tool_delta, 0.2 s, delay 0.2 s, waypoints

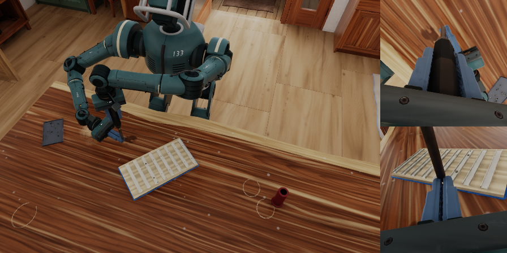R -313 990 685, 87 17 -47, -47 -1 -88, 2. L -302 821 678, 0 100 -1, -93 0 -37, 28. Base. Camera 1072, -1 80 61, 100 1 0

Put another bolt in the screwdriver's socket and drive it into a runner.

R499500500500500500504 L499499498501499500472 B500500500
